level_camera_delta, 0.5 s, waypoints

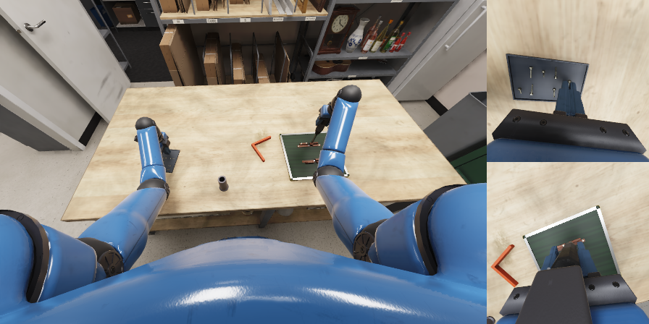R 396 592 589, 5 94 34, 99 -1 -12, 37. L -419 736 512, -1 100 9, 13 -9 99, 2. Base. Camera 773, 0 86 52, 100 0 0

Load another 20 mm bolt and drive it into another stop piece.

R500504500501500500490 L600470490535451478498 B500500500
